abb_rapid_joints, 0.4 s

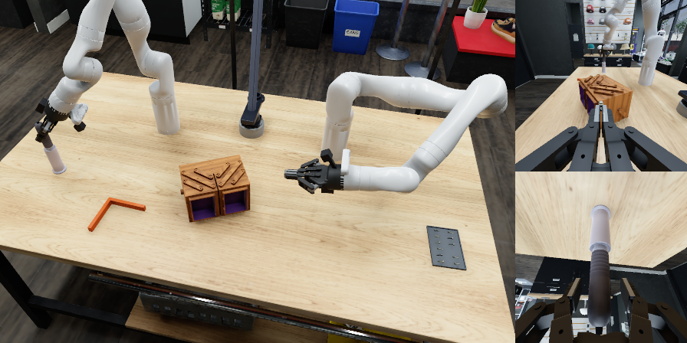R joints -7 18 14 132 75 30 54, 375 -614 180, 13 -63 -77, 98 21 -1, 56. L joints -67 73 -59 116 -24 51 129, 402 220 196, 0 -99 -14, -100 0 1, 2. Camera 1250 296 1046, -69 -15 -70, -22 98 1
T_ROB_R: MoveAbsJ [-6.9,17.8,14.0,131.5,75.1,30.3,54.5], vmax, fine, tool0;
T_ROB_R: g_MoveTo 55.9;
T_ROB_L: MoveAbsJ [-66.9,72.8,-58.7,115.7,-24.0,50.8,129.0], vmax, fine, tool0;
T_ROB_L: g_MoveTo 2.0;

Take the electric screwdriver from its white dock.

T_ROB_R: MoveAbsJ [-7.8,20.6,15.6,132.1,82.1,27.4,48.0], vmax, fine, tool0;
T_ROB_L: g_MoveTo 0.6;
